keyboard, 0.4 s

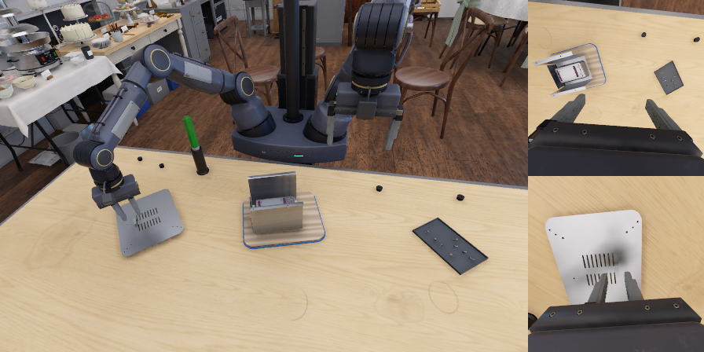R -460 601 546, 0 100 0, -88 0 -47, 30. L 177 353 495, 0 100 0, 96 0 -26, 110. Camera 657, -6 66 75, 100 8 0

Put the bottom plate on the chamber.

R> f24 s1
